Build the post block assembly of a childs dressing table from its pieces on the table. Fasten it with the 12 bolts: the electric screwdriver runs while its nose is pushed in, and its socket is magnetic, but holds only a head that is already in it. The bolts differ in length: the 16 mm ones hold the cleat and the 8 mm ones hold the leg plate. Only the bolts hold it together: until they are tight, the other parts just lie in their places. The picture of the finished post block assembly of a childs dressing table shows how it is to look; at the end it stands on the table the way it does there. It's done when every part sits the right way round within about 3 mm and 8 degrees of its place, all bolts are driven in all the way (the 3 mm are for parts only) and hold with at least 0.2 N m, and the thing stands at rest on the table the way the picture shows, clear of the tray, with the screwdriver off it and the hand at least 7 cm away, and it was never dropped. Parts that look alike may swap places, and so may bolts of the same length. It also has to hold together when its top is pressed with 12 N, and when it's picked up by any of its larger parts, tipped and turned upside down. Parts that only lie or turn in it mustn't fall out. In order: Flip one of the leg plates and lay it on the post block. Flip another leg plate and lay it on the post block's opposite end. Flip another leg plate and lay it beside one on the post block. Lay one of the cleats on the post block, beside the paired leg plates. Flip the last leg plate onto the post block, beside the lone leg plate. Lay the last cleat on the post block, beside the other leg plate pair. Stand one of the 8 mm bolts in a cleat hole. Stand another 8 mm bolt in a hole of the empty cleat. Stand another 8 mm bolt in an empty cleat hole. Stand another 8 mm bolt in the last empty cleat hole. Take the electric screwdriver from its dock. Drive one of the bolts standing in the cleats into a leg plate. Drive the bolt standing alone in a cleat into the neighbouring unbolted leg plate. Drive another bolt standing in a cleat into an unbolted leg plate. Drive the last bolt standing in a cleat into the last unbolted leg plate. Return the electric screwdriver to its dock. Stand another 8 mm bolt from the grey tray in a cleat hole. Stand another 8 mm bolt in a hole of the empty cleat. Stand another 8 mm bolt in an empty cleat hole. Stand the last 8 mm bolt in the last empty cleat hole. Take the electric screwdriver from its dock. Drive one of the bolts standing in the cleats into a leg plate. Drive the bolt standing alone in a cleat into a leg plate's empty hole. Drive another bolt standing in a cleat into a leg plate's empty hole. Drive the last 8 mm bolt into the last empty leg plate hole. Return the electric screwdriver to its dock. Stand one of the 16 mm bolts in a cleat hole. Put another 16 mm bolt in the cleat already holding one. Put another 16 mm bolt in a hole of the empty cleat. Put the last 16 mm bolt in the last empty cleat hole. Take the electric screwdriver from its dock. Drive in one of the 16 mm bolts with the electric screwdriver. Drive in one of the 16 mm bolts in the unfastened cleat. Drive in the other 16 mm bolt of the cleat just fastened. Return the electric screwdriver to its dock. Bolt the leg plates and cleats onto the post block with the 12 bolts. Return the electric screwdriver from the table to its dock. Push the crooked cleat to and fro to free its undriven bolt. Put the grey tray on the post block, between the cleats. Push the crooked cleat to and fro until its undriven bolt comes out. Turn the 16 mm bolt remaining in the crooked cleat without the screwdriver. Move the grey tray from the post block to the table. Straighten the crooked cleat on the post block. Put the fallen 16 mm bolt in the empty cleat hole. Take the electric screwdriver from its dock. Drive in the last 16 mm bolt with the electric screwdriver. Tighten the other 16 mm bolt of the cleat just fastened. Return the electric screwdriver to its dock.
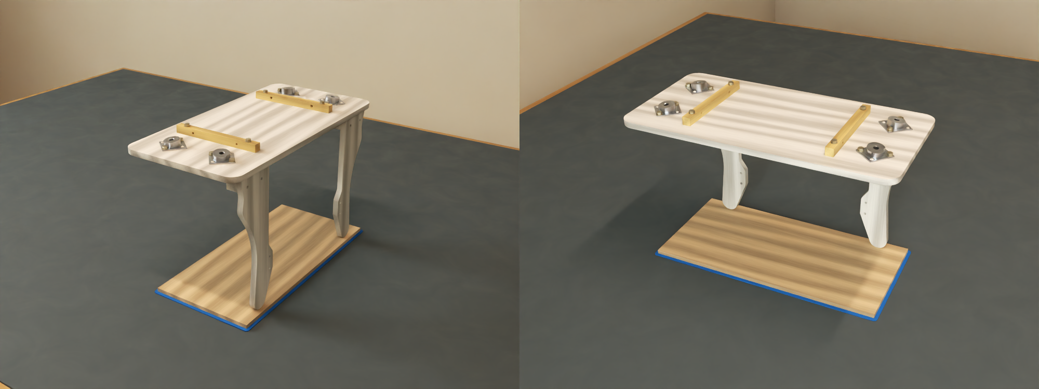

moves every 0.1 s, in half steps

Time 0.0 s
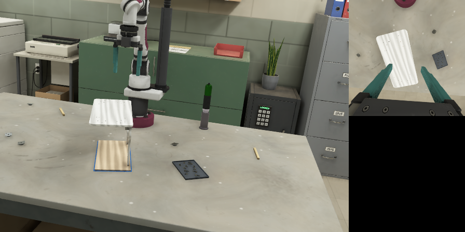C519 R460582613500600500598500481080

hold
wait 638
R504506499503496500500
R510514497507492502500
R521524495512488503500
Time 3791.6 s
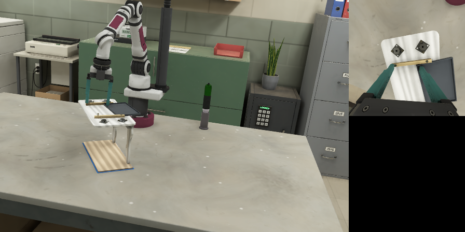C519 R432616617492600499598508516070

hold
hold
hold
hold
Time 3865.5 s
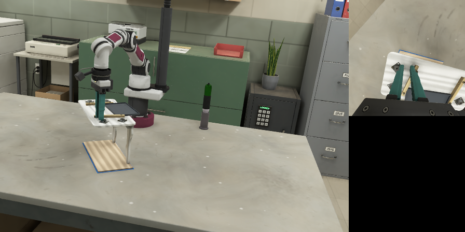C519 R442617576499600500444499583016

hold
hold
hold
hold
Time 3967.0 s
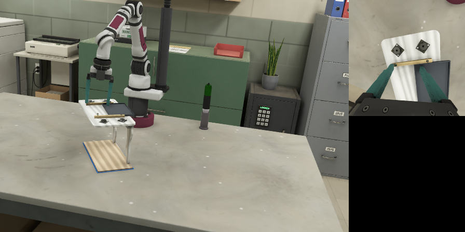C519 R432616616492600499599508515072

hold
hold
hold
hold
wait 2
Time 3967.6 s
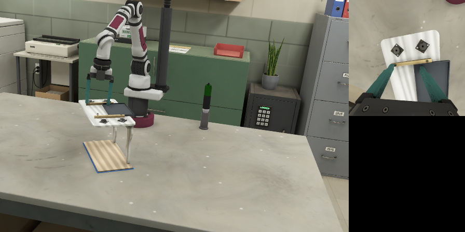C519 R432616617492600499599508515072

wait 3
R500498500
R500494500
R500488500
R500482500
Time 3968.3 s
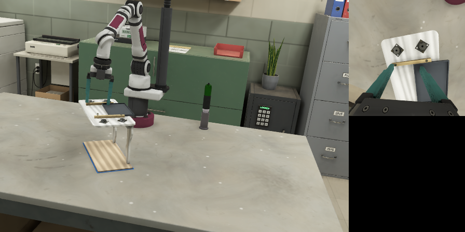C519 R432615617492600499599508515072

R500482500
R500486500
R498492501
R498496501
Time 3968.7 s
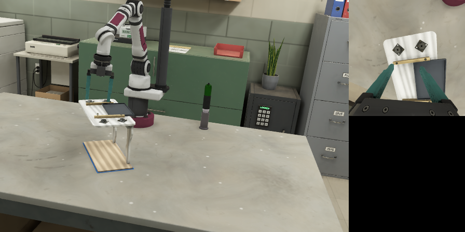C519 R432612617492600499599508515072

hold
hold
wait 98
R502502499
hold
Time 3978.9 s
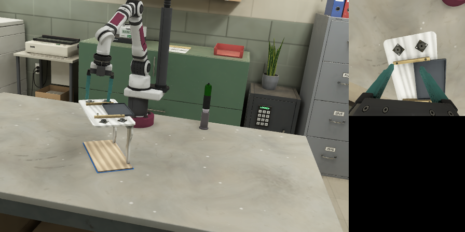C519 R432612617492600499599508515072

R500502500
R517502492500496497500
R545500479502488496500
R563500471502480493500
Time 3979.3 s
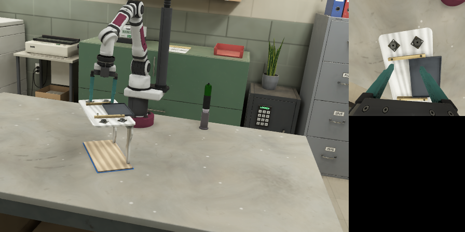C519 R438612614494600500598506520072

R569500469501478492500
R569500469501478492500
R572500469501478492500
R555500477500484493500
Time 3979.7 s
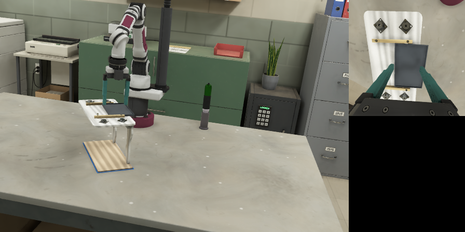C519 R452613608499600501594501535072

R526500488
hold
R500500500499500498488
hold
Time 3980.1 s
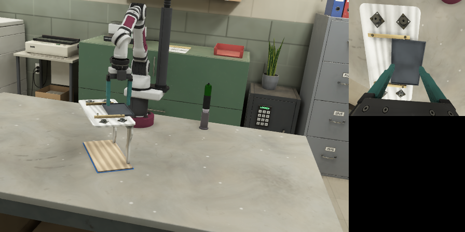C519 R454613607500600500593500537061

R500500500500500500500
hold
hold
R500506500
R500514500
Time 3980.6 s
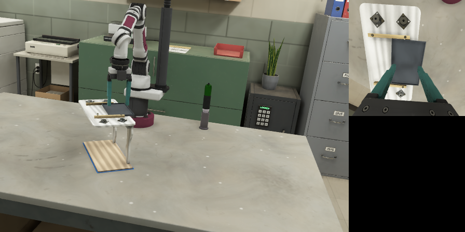C519 R454613607500600500593500537060

R500518500
R500518500
R500514500
R500510500
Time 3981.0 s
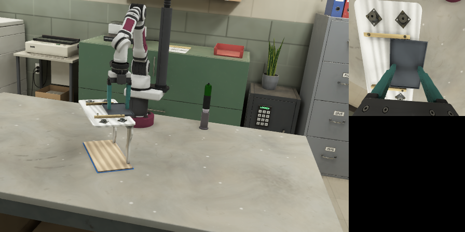C519 R454617607500600500593500537060

R500506500
hold
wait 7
R498500501
R497500502
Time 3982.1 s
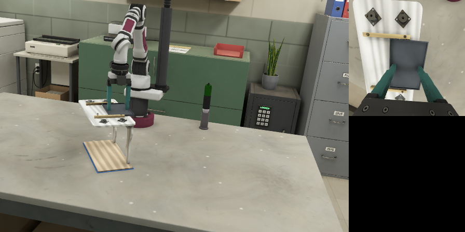C519 R454617607500600500593500537060

R497500502500500500520
hold
hold
hold
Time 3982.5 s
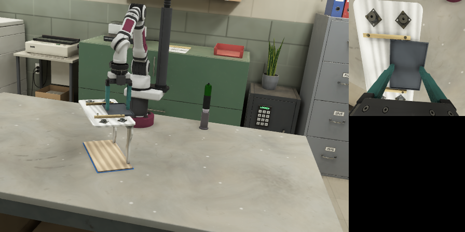C519 R453617607500600500593500537069

hold
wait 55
R504500499500498500500
R508500501
R511500502500496500500
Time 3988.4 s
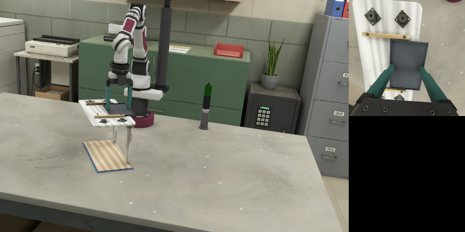C519 R454617608500600500593500538070

R511500504500494500500
R509500506500492500500
R509500506500492500500
R509500506502492499500
